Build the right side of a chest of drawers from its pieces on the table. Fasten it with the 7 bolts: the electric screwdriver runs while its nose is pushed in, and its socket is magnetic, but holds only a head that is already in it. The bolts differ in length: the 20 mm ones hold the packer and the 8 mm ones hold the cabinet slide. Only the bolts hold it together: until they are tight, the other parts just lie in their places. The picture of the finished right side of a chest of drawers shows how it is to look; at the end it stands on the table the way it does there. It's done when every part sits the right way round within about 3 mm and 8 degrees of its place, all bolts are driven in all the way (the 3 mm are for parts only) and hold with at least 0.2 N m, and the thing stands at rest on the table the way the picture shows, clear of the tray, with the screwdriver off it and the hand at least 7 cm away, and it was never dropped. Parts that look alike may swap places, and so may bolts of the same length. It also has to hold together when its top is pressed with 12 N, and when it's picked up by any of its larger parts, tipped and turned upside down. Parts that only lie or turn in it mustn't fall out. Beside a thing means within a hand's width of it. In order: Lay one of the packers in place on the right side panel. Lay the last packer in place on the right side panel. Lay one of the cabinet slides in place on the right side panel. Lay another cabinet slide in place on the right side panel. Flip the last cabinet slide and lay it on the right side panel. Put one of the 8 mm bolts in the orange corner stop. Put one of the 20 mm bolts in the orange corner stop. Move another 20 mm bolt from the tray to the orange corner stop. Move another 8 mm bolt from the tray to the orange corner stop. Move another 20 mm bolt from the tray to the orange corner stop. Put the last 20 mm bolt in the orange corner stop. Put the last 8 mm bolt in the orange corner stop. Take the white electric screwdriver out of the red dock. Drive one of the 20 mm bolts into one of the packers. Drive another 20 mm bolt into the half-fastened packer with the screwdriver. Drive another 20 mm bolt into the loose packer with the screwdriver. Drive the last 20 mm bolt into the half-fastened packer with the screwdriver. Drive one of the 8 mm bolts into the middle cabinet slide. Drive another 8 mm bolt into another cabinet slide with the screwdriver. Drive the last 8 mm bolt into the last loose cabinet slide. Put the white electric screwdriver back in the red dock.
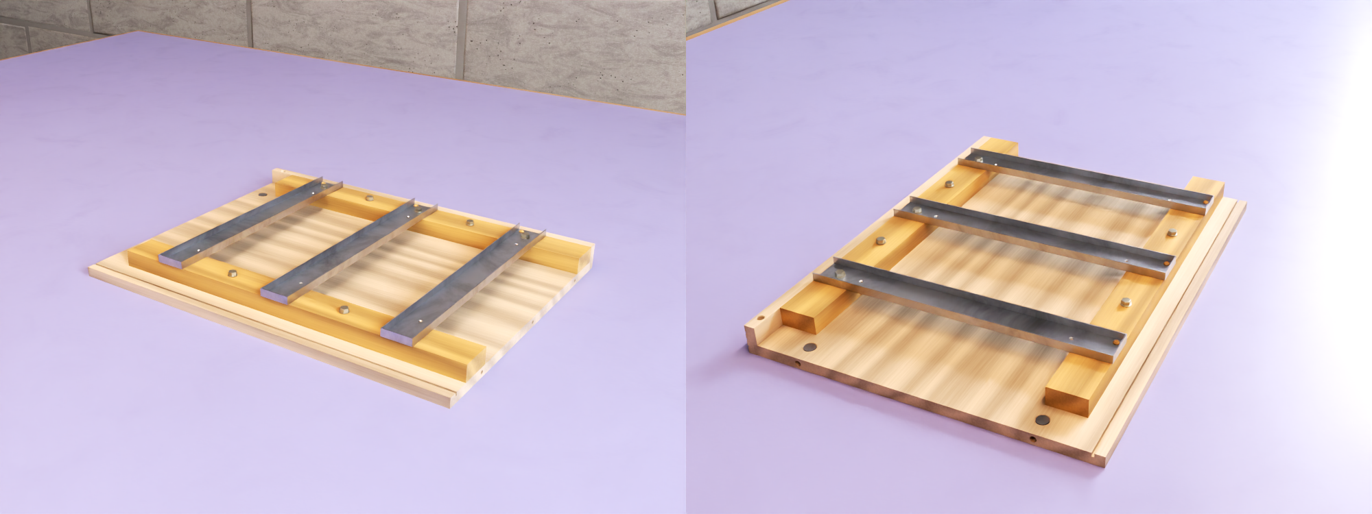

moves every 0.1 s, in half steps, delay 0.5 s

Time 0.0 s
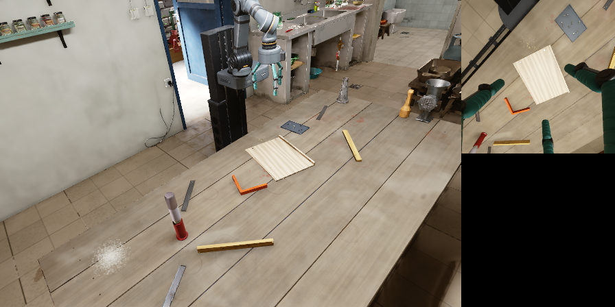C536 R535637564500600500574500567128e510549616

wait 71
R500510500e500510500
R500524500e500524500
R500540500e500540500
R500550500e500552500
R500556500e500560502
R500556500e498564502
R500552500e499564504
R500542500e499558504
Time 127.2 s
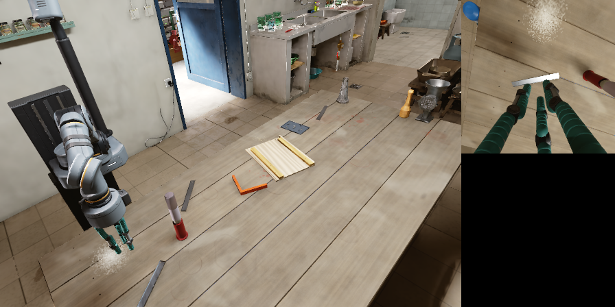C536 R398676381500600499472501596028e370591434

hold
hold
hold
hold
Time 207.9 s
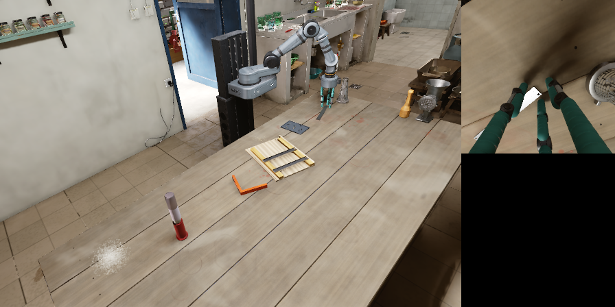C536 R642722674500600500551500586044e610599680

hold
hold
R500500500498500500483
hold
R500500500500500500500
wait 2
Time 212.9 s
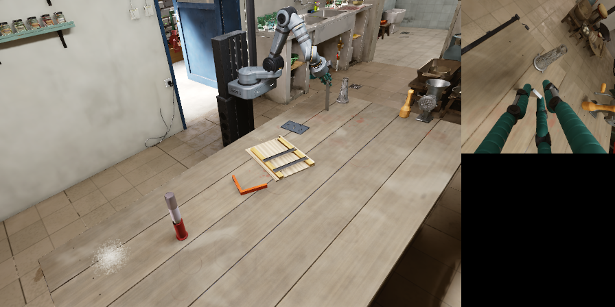C536 R632676654551576541558435548029e569575652

R465572473486500520500
R478574482482500522500
R486572491481500523500
R495572497480500521500
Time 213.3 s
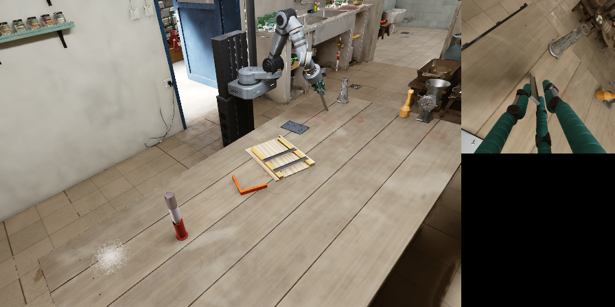C536 R620685644543583535564444553029e568577646

R500570500482500518500
R502558500487500515500
R502544500490500510500
R502534500
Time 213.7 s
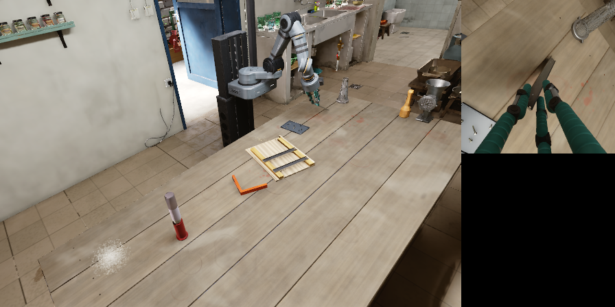C536 R613701639530592526571460558028e576581642

R500526500
R500518500
R500514500
R500508500
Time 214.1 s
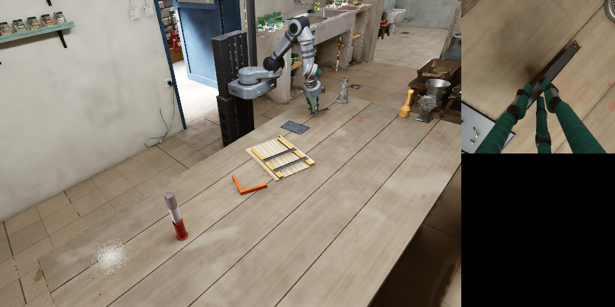C536 R613713639520597517575474561028e584587642

R500504500500500500510
hold
hold
hold
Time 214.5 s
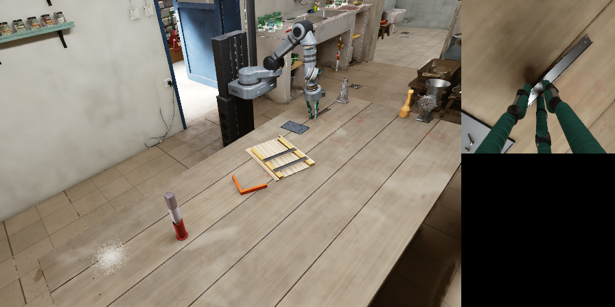C536 R613720639518597514575477562028e588591641

hold
hold
hold
hold
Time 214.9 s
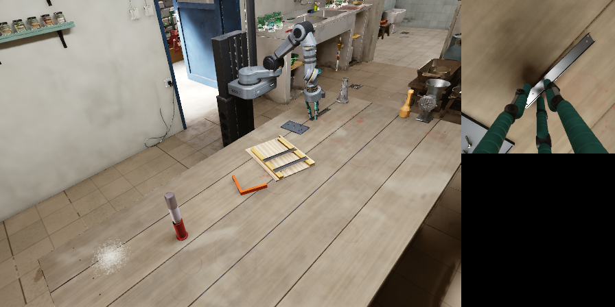C536 R613721639518597514575477562037e588592641

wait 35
R500500500
R498494500
R498486500
R500476500
R502466500
R507456505498496502500
R512452510497490503516
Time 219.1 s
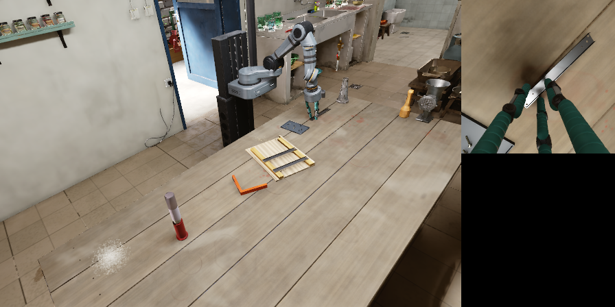C536 R613720639518597514575477562038e588592641

R525462521491480506500
R540476534488466509500
R557492543484456512500
R562502548482450512500
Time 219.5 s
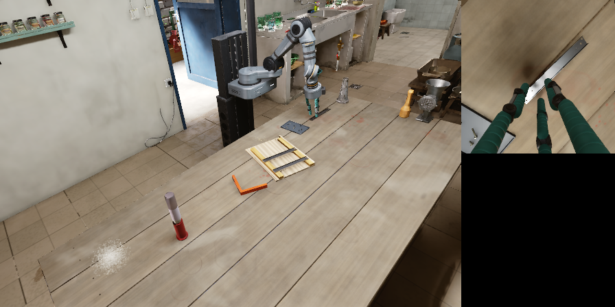C536 R614713639517598514574478563038e585586644

R554504541484456512500
R540504532488466509500
R525504519493480506500
R512502510498490500500
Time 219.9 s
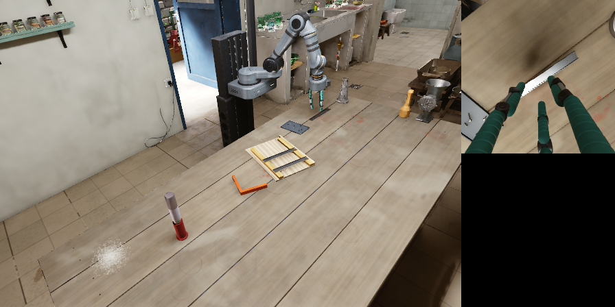C536 R622707646509599508559488580054e589583655

hold
R500500500500500500500
hold
R500500500
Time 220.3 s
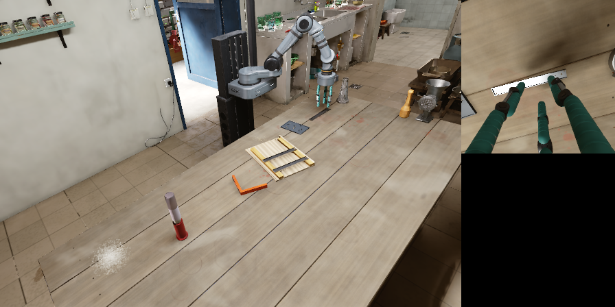C536 R631708653500600500537500593054e597587664

hold
hold
hold
hold
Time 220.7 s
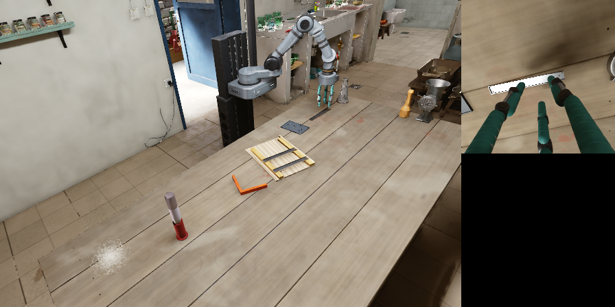C536 R632708653500600500535500594054e598587664

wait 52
R498502498
R491506496
R482514492
R477522487
R472528486
R475530489
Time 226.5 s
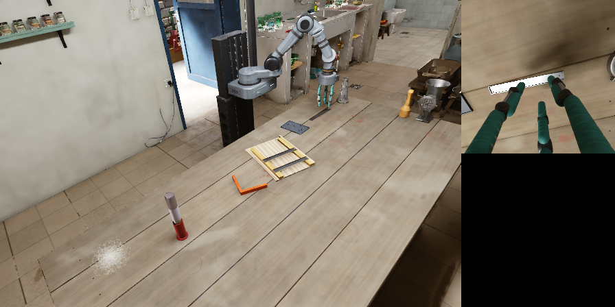C536 R631708653500600500535500594054e598587664

R482530494
R491528496
R496524499
R498516500
